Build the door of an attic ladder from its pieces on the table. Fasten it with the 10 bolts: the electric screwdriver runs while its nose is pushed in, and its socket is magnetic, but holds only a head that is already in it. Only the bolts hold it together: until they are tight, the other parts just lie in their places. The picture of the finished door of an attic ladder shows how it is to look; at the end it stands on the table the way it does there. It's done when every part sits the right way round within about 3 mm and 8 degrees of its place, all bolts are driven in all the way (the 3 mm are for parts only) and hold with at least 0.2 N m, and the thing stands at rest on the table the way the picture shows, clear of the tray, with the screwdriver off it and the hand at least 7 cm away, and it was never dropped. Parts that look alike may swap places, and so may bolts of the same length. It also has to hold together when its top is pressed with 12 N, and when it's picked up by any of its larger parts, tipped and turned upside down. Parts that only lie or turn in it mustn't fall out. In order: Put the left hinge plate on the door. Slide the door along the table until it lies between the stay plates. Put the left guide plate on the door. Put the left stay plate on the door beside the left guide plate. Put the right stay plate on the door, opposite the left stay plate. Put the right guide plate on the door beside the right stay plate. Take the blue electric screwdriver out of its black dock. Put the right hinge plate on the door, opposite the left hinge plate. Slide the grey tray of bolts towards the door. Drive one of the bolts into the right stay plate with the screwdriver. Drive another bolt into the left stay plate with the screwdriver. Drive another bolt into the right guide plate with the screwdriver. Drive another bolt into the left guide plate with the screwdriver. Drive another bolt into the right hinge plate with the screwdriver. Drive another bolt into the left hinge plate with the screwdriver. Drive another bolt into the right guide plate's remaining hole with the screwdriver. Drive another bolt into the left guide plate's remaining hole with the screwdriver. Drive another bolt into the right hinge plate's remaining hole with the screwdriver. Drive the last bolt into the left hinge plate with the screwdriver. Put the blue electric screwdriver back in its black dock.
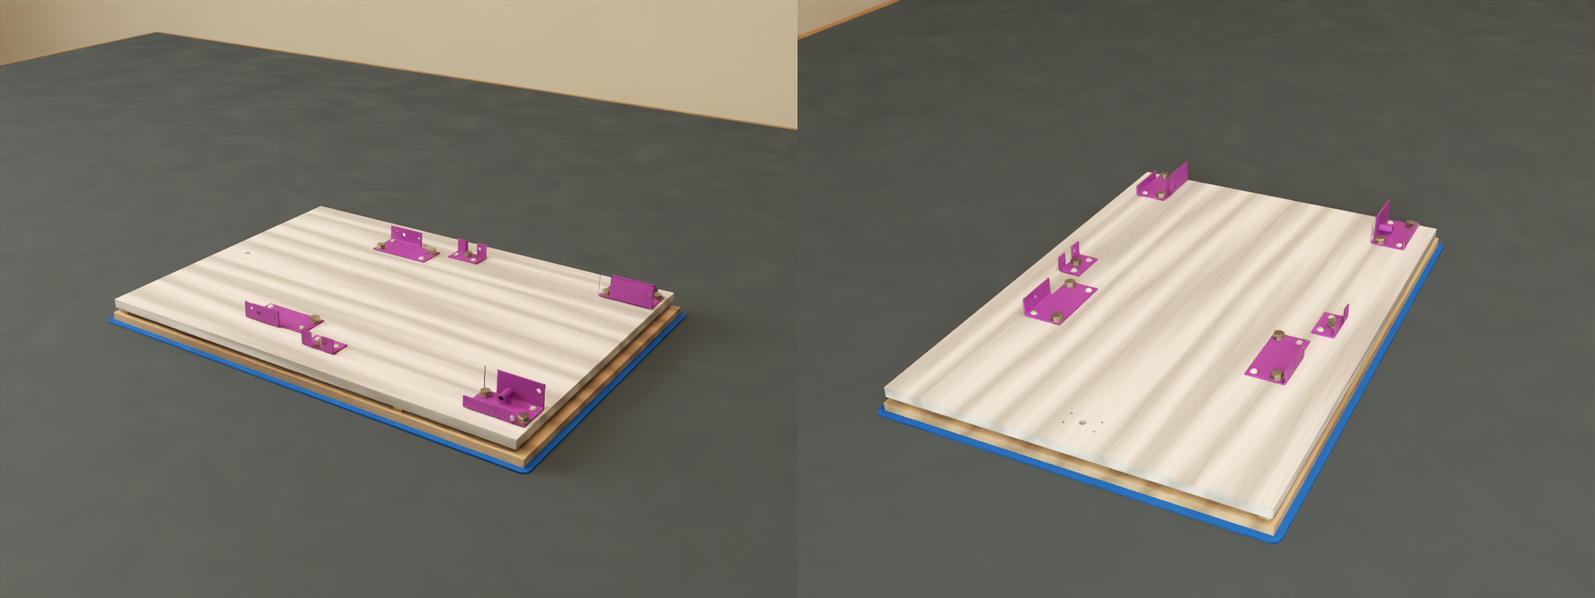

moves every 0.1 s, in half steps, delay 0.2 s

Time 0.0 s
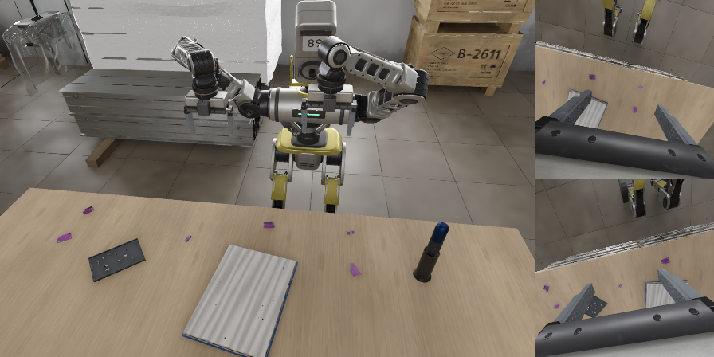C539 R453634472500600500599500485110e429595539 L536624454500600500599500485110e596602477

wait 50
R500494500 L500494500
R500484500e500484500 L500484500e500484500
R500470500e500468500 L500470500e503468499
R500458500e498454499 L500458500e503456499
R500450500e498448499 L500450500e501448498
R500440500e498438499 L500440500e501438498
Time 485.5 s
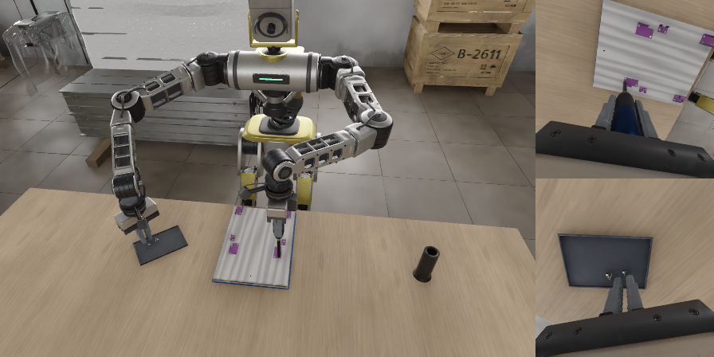C539 R399700427500600500430500429010e387621494 L501672409499600500513500599031e564616445

L503516499
R501504498 L503518499
R501502498500500500503
hold
R501502498500500500497 L503520499
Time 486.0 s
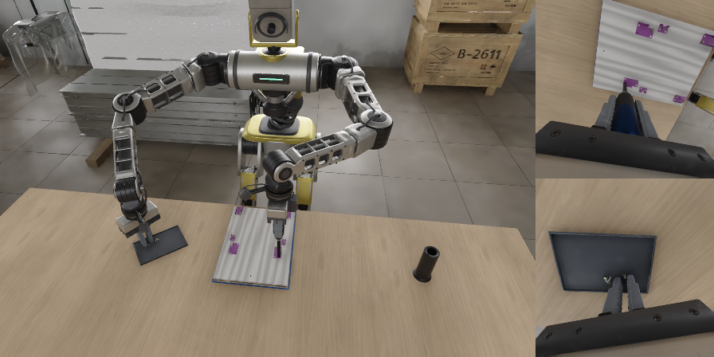C539 R399704428500600500430500429010e387622493 L501672409499600500513500599031e564616445

hold
hold
hold
hold
hold
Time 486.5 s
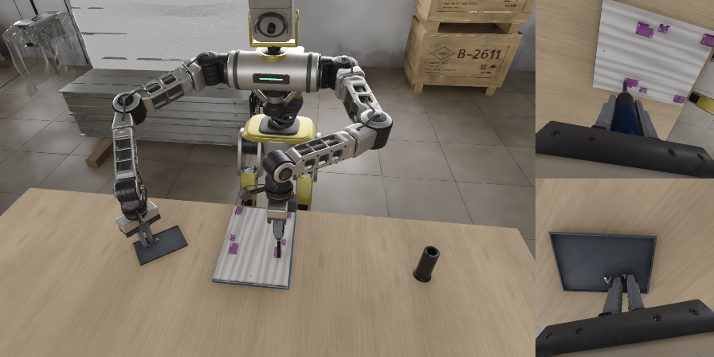C539 R399704428500600500430500429010e387622493 L501672409499600500513500599031e564617445

hold
hold
hold
hold
hold
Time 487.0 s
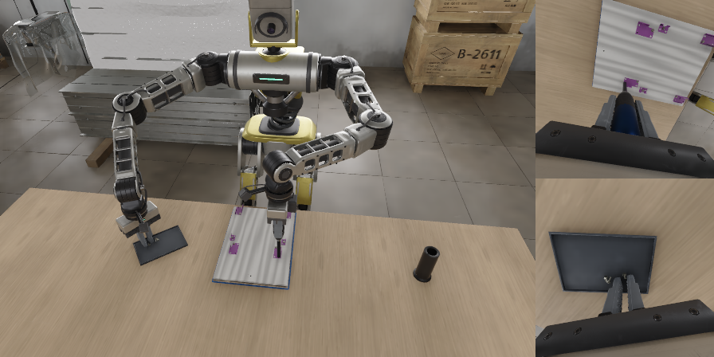C539 R399704428500600500430500429010e387622493 L501672409499600500513500599031e564617445

hold
hold
R500502500
hold
hold
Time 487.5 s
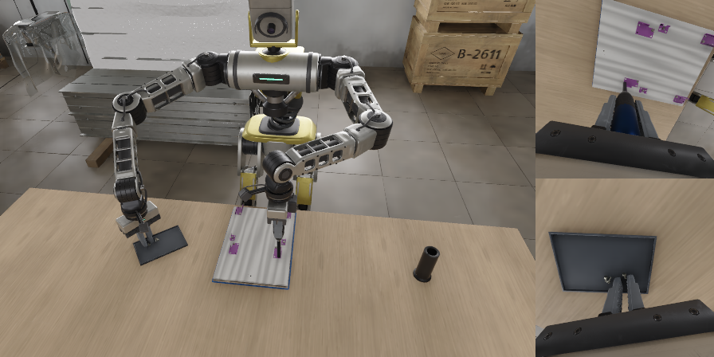C539 R399704427500600500430500429010e387622493 L501673409499600500513500599031e564617445

hold
hold
hold
hold
hold
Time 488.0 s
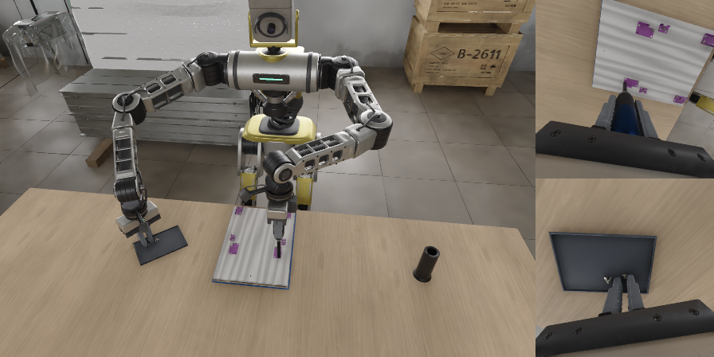C539 R399704428500600499430500429010e387622493 L501673409499600500513500599031e564617445

hold
hold
hold
hold
hold
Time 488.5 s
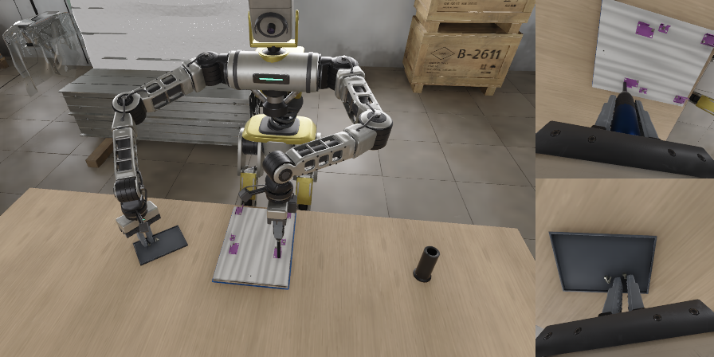C539 R399704428500600499430500429010e387622493 L501673409499600500512500599031e564617445

hold
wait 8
L501512498
R499500497 L500500500
R500500496 L500482500
R498500495 L500462500
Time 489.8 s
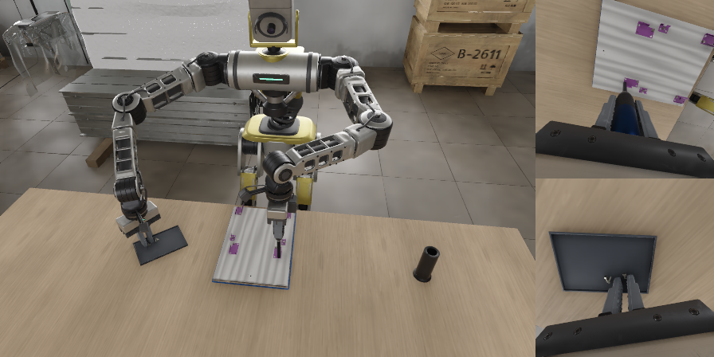C539 R399704428500600499430500429010e387622493 L501673409499600500513500599031e564617445

R500502496 L500440500
L497422501
L495414502
R500504500 L471424502
L437444505
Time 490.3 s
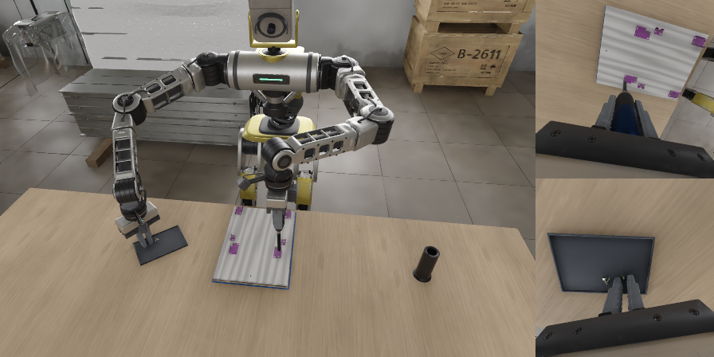C539 R398704427500600500430500429010e387622493 L501661409500600500513500599031e564611444

L412470507
L403488508
L409498508
L420498509
L443504506
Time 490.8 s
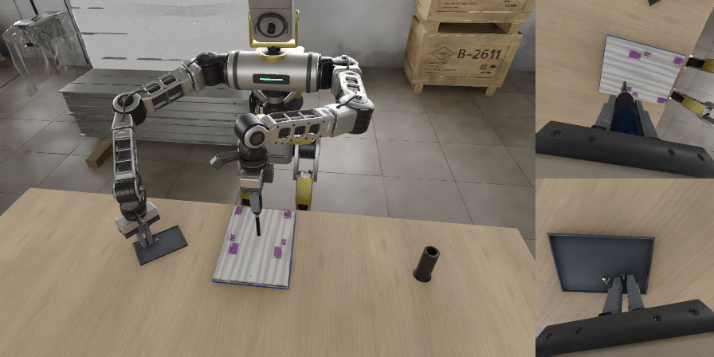C539 R398704427500600500430500429010e387622493 L485649411500600501513499599031e547604444

L465510505
L484508502
L494502499
hold
hold
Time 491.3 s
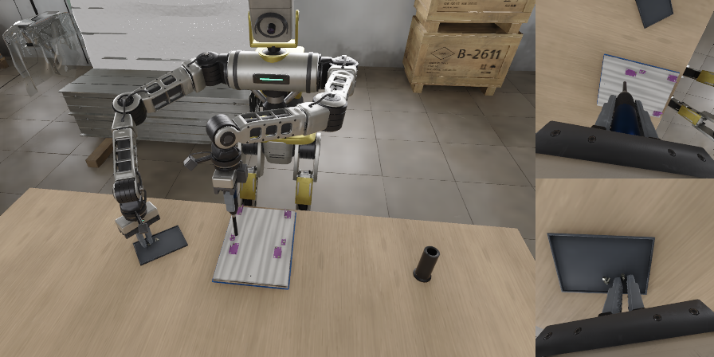C539 R398704427500600500430500429010e387622493 L471650412500600500513500599031e534604447

hold
hold
hold
hold
hold
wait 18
